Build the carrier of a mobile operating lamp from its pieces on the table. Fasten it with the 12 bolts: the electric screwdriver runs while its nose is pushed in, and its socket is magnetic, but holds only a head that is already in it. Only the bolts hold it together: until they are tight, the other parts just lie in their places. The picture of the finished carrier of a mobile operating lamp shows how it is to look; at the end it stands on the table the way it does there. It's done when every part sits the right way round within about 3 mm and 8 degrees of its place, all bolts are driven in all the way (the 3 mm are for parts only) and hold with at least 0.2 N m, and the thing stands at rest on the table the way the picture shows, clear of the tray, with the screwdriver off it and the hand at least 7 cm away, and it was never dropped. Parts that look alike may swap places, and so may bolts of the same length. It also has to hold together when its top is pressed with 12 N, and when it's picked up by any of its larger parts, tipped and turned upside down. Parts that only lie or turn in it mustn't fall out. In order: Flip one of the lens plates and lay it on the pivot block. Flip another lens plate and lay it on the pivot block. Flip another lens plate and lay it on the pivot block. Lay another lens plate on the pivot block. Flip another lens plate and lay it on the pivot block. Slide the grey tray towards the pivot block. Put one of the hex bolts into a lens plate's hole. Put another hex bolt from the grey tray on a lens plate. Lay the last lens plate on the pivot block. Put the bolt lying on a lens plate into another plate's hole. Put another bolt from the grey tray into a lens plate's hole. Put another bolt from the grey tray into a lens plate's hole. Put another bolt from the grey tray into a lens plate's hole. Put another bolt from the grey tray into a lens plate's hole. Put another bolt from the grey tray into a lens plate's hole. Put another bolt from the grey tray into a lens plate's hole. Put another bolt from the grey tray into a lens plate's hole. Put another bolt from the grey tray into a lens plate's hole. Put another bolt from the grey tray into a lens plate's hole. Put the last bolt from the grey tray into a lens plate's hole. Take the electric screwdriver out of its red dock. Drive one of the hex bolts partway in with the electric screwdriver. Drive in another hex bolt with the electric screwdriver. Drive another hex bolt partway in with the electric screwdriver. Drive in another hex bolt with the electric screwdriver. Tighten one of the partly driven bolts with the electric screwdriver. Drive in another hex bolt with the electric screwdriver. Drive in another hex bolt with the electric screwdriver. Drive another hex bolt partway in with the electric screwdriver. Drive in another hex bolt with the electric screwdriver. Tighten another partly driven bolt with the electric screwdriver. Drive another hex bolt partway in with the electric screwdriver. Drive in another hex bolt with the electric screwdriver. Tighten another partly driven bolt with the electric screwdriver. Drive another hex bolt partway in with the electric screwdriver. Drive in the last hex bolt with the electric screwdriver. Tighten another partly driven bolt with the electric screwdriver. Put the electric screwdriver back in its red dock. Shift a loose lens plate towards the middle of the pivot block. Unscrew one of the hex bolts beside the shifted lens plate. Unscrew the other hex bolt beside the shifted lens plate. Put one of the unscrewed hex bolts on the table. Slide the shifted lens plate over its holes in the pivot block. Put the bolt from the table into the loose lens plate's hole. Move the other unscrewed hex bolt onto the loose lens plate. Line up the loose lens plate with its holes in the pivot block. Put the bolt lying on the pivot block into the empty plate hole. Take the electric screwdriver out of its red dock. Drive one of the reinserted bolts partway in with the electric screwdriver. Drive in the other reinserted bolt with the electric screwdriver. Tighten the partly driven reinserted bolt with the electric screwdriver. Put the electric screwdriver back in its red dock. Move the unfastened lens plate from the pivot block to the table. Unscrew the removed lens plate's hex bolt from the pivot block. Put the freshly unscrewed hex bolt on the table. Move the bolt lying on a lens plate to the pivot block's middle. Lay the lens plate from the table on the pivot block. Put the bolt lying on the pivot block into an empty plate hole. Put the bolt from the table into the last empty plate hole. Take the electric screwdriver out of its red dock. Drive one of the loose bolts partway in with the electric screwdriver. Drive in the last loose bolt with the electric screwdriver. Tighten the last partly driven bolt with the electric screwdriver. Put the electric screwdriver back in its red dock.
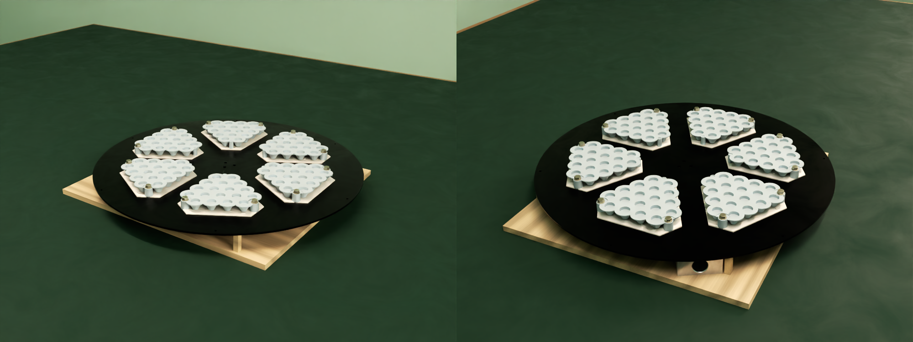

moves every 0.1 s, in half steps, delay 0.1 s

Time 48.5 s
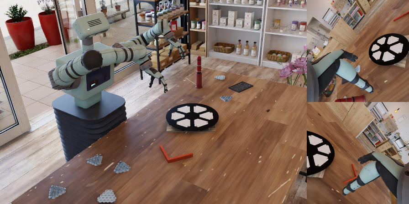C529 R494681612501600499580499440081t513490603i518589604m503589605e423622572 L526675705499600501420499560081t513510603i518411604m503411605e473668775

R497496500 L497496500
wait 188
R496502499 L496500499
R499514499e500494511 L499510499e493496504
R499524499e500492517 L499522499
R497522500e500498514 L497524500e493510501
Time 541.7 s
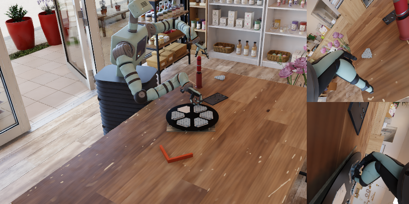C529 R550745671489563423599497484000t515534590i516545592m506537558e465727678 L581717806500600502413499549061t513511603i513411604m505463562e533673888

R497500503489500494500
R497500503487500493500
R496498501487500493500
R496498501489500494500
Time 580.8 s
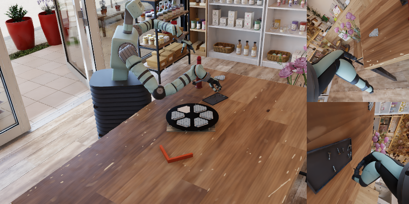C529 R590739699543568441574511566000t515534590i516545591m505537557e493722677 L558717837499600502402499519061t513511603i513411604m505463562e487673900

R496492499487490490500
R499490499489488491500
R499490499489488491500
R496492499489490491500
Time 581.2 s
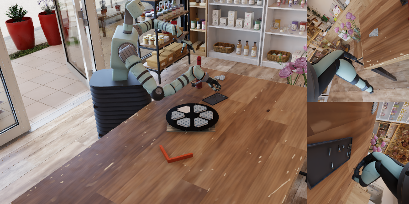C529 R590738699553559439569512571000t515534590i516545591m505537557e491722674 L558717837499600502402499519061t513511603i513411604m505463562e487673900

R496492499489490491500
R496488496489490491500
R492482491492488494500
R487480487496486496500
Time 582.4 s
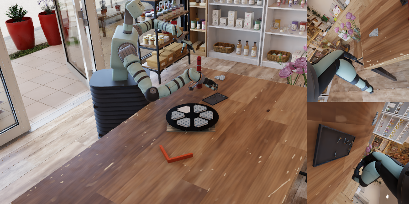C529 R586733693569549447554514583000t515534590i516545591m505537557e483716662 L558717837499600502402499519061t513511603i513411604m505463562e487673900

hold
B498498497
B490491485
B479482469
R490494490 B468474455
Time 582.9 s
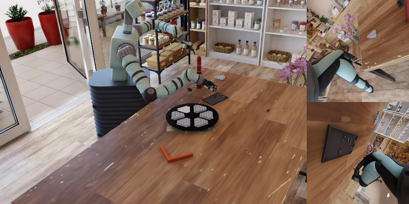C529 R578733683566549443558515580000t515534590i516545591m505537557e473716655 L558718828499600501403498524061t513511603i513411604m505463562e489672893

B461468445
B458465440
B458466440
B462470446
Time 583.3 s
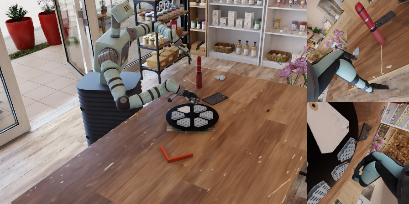C529 R539733643556549433571514569000t515534590i516545591m505537557e432716636 L544717789500600502409499541061t513511603i513411604m505463562e490672867

B470476457
B481484473
B493493489
hold
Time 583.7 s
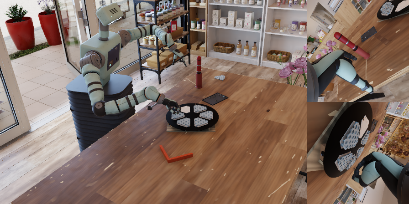C529 R517733627549549428577514562000t515534590i516545591m505537557e412716629 L536717772500600502413499549061t513511603i513411604m505463562e489673854

hold
hold
hold
hold
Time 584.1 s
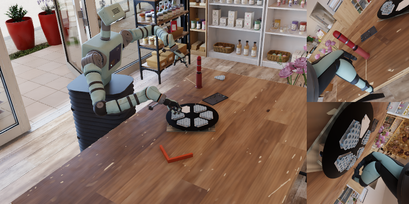C529 R519733628549549428577514562000t515534590i516545591m505537557e411716629 L537717773500600502413499549061t513511603i513411604m505463562e489673854

hold
hold
hold
hold
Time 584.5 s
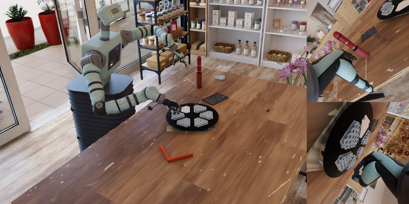C529 R519733627549549428577515562000t515534590i516545591m505537557e411716629 L537717773500600502413499549061t513511603i513411604m505463562e489673854

hold
hold
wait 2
R499498501
R496504501
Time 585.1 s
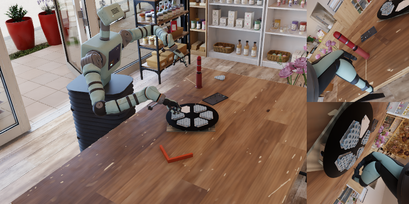C529 R519733627549549428577514562000t515534590i516545591m505537557e411716629 L537717773500600502413499548061t513511603i513411604m505463562e489673854

R491510503
R487518501
R487526501
R489526500
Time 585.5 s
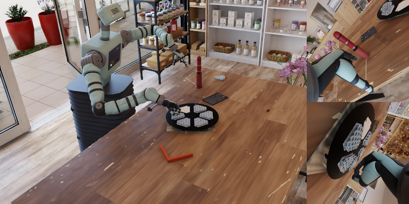C529 R517737628549549428577514562000t515534590i516545591m505537557e409718630 L537717773500600502413499549061t513511603i513411604m505463562e489673854

R493522499
R497514500
R497508500
R497504500
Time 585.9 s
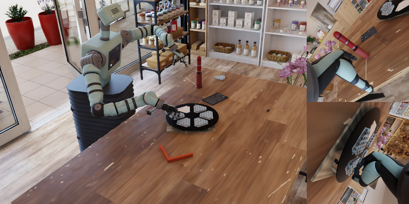C529 R516742628549549428577514562000t515534590i516545591m505537557e408719631 L537717773500600502413499548061t513511603i513411604m505463562e489673854

hold
hold
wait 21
R500500500
R501502499
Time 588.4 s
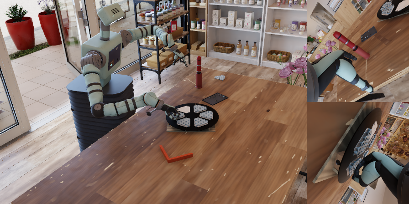C529 R516742627549549428577514562000t515534590i516545591m505537557e408719631 L537717773500600502413499549061t513511603i513411604m505463562e489673854

R503500497
R501500499
R500500500
hold
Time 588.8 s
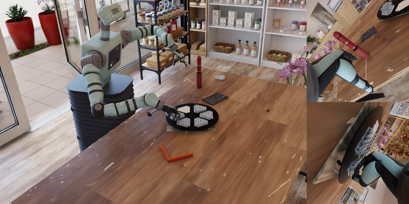C529 R517743627549549428577514562000t515534590i516545591m505537557e408719632 L537717773500600502413499549061t513511603i513411604m505463562e489673854

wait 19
R499498499
hold
R500498500
R500498500
R500498500
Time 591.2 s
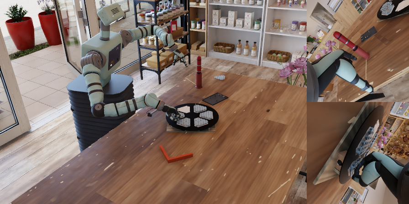C529 R517744627549549428577514562000t515534590i516545591m505537557e409719632 L537717773500600502413499548061t513511603i513411604m505463562e489673854

R503498500
R501498501499500499500
R499498501497500497500
R497498500497500494500i500499500
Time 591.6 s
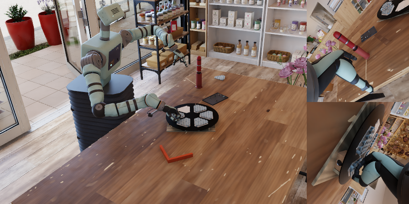C529 R518744627549548428577514562000t515534590i516545590m505537557e409720632 L537717773500600502413499549061t513511603i513411604m505463562e489673854

R496498501499498490500
R494498503499498490500
R496498501497500491500
hold
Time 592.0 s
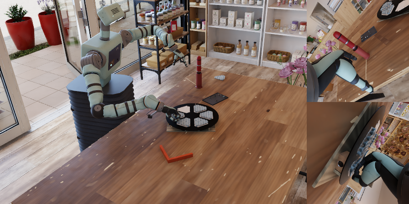C529 R517744627553544427577510563000t515534590i516544591m505537557e407722634 L537717773500600502413499549061t513511603i513411604m505463562e489673854

R499498501500500497500
hold
hold
hold
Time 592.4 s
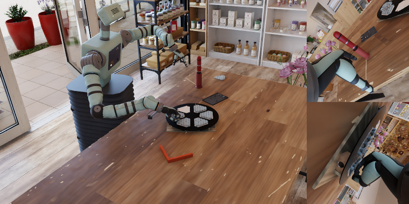C529 R518744627554543427577509563000t515534590i516545591m505537557e406723634 L537717773500600502413499548061t513511603i513411604m505463562e489673854

hold
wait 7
R496494501
R496490501500500506500
R497488500501500510500
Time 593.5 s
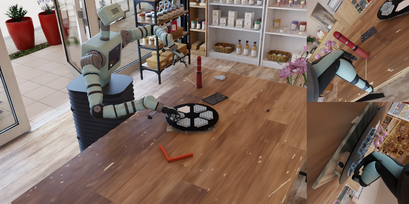C529 R517744627553543427577510563000t515534590i516545591m505537557e407722633 L537717773500600502413499549061t513511603i513411604m505463562e489673854

R499490499503502511500
R500492500503502511500
R499494501
hold
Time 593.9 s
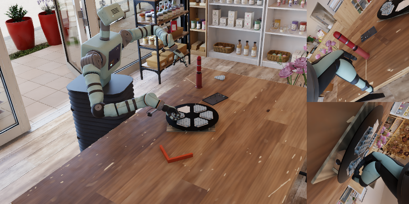C529 R517743627549548428577515562000t515534590i516545591m505537557e409719631 L537717773500600502413499548061t513511603i513411604m505463562e489673854

hold
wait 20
R499498501501498501500
R499498499501498504500
R499500499500498508500
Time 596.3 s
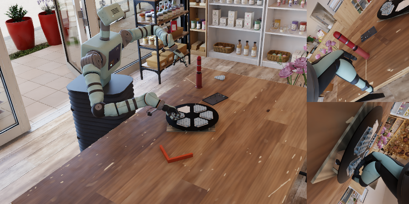C529 R517743627549549428576515563000t515534590i516545591m505537557e409718631 L537717773500600502413499549061t513511603i513411604m505463562e489673854

R499502501500496511500
R497502500503494511500
R499498499501496510500
R497498500500498506500
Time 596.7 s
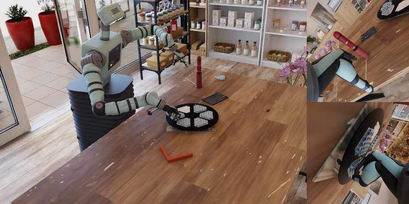C529 R517744627547554430573521565000t515534590i516545591m505537557e411715629 L537717773500600502413499549061t513511603i513411604m505463562e489673854

hold
hold
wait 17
R499498499
R500498500
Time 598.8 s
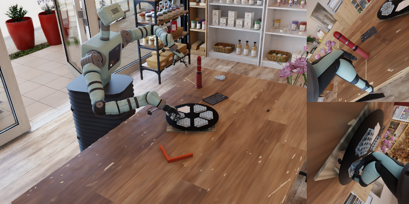C529 R517744627547554430572522566000t515534590i516545591m505537557e411715628 L537717773500600502413499549061t513511603i513411604m505463562e489673854

R500498500
R500498500
R503498500
hold
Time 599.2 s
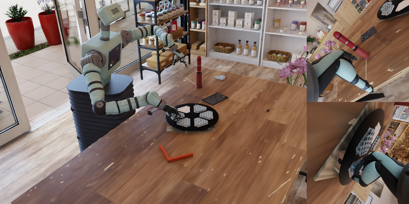C529 R517744627547554430572522566000t515534590i516545591m505537557e412715629 L537717773500600502413499549061t513511603i513411604m505463562e489673854

R500498500
R497498500500500494500
R496498501499500490500
R494498500499500487500
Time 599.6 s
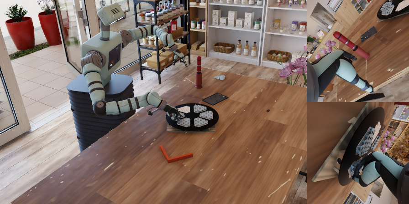C529 R518744627548553430573520566000t515534590i516545591m505537557e411716629 L537717773500600502413499549061t513511603i513411604m505463562e489673854

R494500500499500484500
R496500501499500487500
R496500501499502490500t500502499
hold
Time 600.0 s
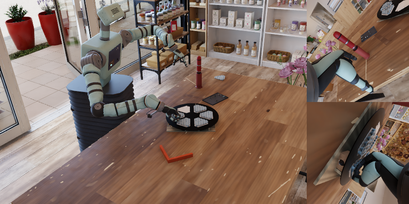C529 R517745627553548430574514565000t515534590i516545591m505537557e407720631 L537717773500600502413499548061t513511603i513411604m505463562e489673854

hold
hold
hold
hold
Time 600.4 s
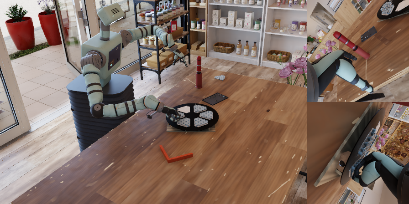C529 R517745627553547429575513565000t515534590i516545591m505537557e407720632 L537717773500600502413499549061t513511603i513411604m505463562e489673854

hold
hold
hold
hold
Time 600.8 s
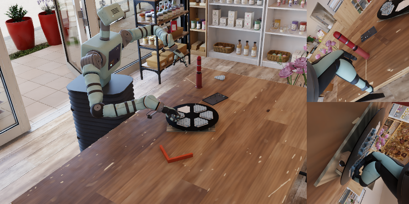C529 R517745627553547429575513565000t515534590i516545591m505537557e407720632 L537717773500600502413499549061t513511603i513411604m505463562e489673854

hold
hold
hold
hold
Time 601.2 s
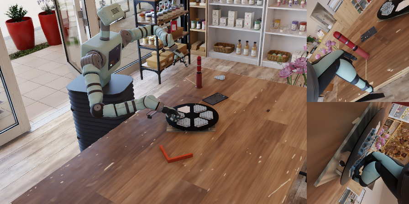C529 R517745627553547429575513565000t515534590i516545591m505537557e407720632 L537717773500600502413499549061t513511603i513411604m505463562e489673854

hold
hold
hold
hold
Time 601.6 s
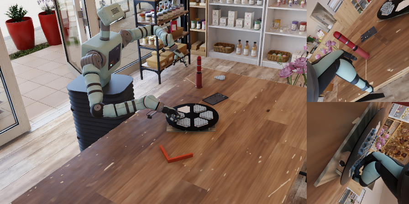C529 R517745627553547429575513565000t515534590i516544591m505537557e407720632 L537717773500600502413499549061t513511603i513411604m505463562e489673854

hold
hold
hold
hold
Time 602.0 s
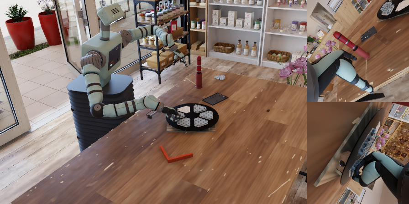C529 R517745627553547429575513565000t515534590i516544591m505537557e407720632 L537717773500600502413499549061t513511603i513411604m505463562e489673854

hold
hold
hold
hold
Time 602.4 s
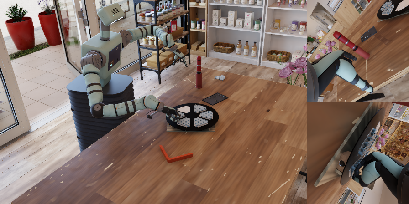C529 R517745627553547429575513565000t515534590i516544591m505537557e407720632 L537717773500600502413499549061t513511603i513411604m505463562e489673854

hold
hold
hold
hold
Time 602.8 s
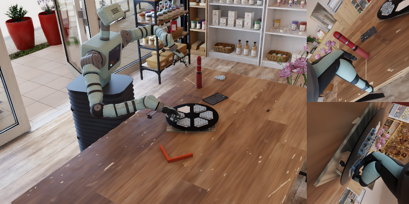C529 R517745627553547429575513565000t515534590i516544591m505537557e407720632 L537717773500600502413499549061t513511603i513411604m505463562e489673854

hold
hold
hold
hold
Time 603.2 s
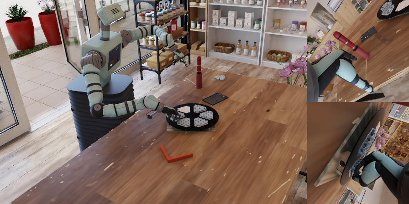C529 R517745627553547429575513565000t515534590i516544591m505537557e407720632 L537717773500600502413499549061t513511603i513411604m505463562e489673854

hold
hold
hold
hold
hold
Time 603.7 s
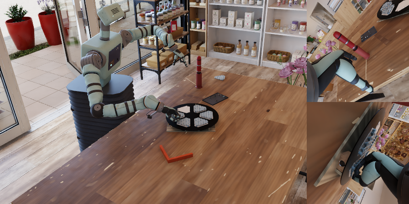C529 R517745627553547429575513565000t515534590i516544591m505537557e407720632 L537717773500600502413499549061t513511603i513411604m505463562e489673854

hold
hold
hold
hold
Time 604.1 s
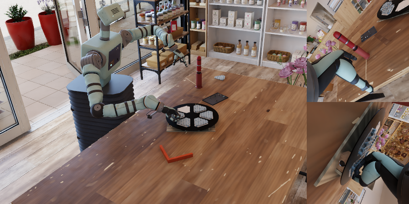C529 R517745627553547429575513565000t515534590i516544591m505537557e407720632 L537717773500600502413499549061t513511603i513411604m505463562e489673854

hold
hold
hold
hold
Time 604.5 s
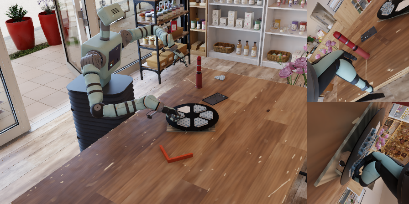C529 R517745627553547429575513565000t515534590i516544591m505537557e407720632 L537717773500600502413499549061t513511603i513411604m505463562e489673854

hold
hold
hold
hold
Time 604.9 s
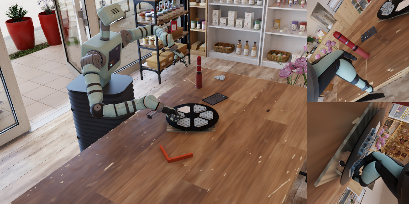C529 R517745627553547429575513565000t515535590i516544591m505537557e407720632 L537717773500600502413499549061t513511603i513411604m505463562e489673854

hold
hold
hold
hold
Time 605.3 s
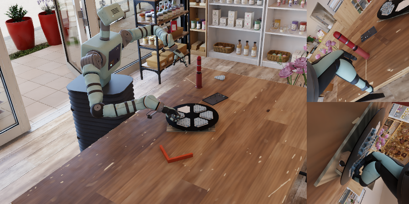C529 R517745627553547429575513565000t515535590i516544591m505537557e407720632 L537717773500600502413499549061t513511603i513411604m505463562e489673854

hold
hold
hold
hold
hold
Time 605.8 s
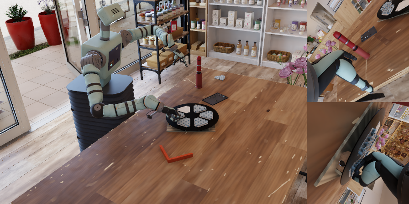C529 R517745627553547429575513565000t515535590i516544591m505537557e407720632 L537717773500600502413499549061t513511603i513411604m505463562e489673854

hold
hold
hold
hold
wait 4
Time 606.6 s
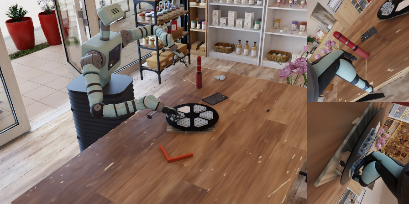C529 R517745627553547429575513565000t515535590i516544591m505537557e407720632 L537717773500600502413499549061t513511603i513411604m505463562e489673854

hold
hold
hold
hold
hold
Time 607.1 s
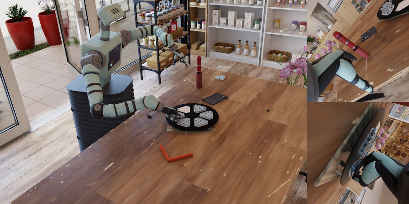C529 R517745627553547429575513565000t515535590i516544591m505537557e407720632 L537717773500600502413499549061t513511603i513411604m505463562e489673854

hold
hold
hold
hold
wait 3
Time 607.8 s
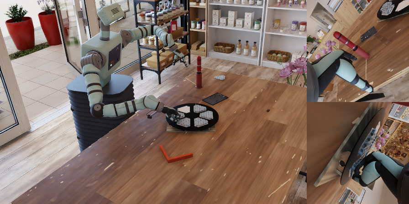C529 R517745627553547429575513565000t515535590i516544591m505537557e407720632 L537717773500600502413499549061t513511603i513411604m505463562e489673854

hold
hold
hold
hold
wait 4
